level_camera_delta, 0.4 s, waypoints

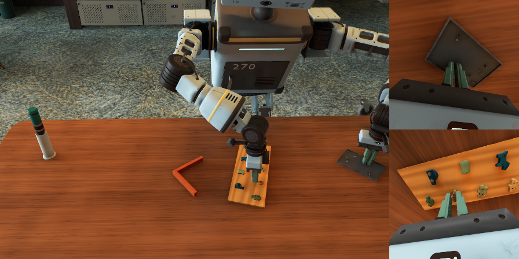R 208 858 804, 10 99 -2, 24 0 97, 12. L 646 878 904, 0 100 0, -95 0 32, 6. Base. Camera 893, 0 63 78, 100 0 0

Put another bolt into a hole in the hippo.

R500476500 L496496496500500500498
